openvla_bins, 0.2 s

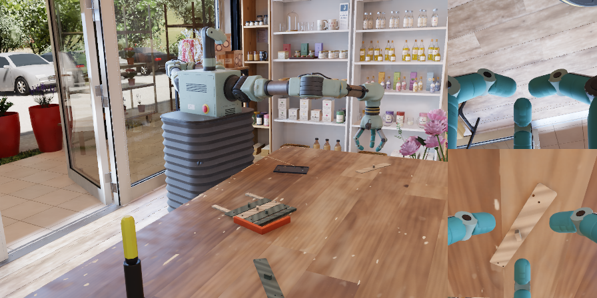R 630 -3 1852, 4 97 25, -54 -19 82, 58, tips 0 -37 139, 32 18 139, -32 18 139. L -23 -242 2604, 4 97 25, -30 25 -92, 15, tips 0 15 132, 13 -8 133, -14 -8 133. Base. Camera 592, -3 -97 -25

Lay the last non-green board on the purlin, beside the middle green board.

131 131 134 129 144 132 94 128 130 126 127 128 126 129 128 126 128 128 128 128 128 128 27 128 128 128 128 128 128 128 128 128 128 128 128
